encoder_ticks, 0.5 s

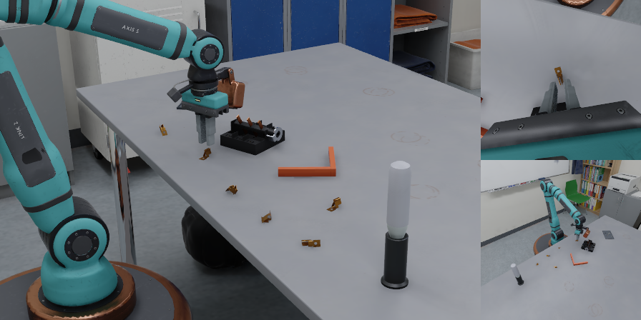R joints 34 -21 135 0 66 -25, 350 -196 46, 0 1 -100, 17 99 1, 15. Base. Camera -1161 -1178 764, 79 47 -40, 49 -87 -3
2436,1808,3585,2048,2797,1768,15,0,0,2048

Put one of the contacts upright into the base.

2438,1814,3599,2048,2778,1741,15,0,0,2048
